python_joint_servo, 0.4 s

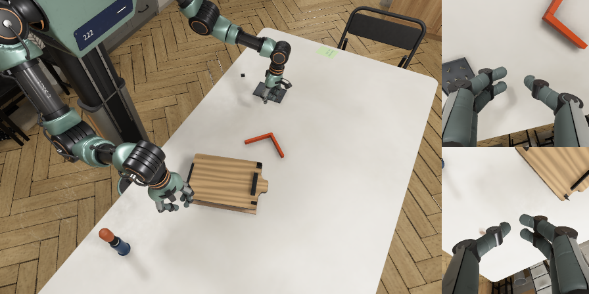R joints 20 12 99 17 -110 -60, 533 -281 326, 14 7 -99, 44 89 13, 12, tips 0 -15 146, 12 14 146, -12 14 147. L joints 25 18 50 22 -82 63, 508 377 122, -7 -12 -99, -23 -96 13, 23, tips 0 21 146, 12 -20 146, -12 -20 147. Torso joints 930. Base. Camera 833 -477 1088, -32 45 -83, 85 52 -5
right.servo_j([0.347, 0.205, 1.720, 0.294, -1.914, -1.043])
right.gripper.move(0.012)
right.move_thumb(0.000, -0.015, 0.146)
right.move_index(0.012, 0.014, 0.146)
right.move_middle(-0.012, 0.014, 0.147)
left.servo_j([0.443, 0.309, 0.865, 0.392, -1.425, 1.107])
left.gripper.move(0.023)
left.move_thumb(0.000, 0.021, 0.146)
left.move_index(0.012, -0.020, 0.146)
left.move_middle(-0.012, -0.020, 0.147)
torso.move(0.930)
base.move(0.000, 0.000, 0.000)

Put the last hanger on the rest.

right.servo_j([0.348, 0.204, 1.719, 0.294, -1.913, -1.043])
right.move_thumb(0.000, -0.016, 0.146)
right.move_index(0.012, 0.013, 0.146)
left.servo_j([0.248, 0.438, 0.924, 0.555, -1.301, 0.621])
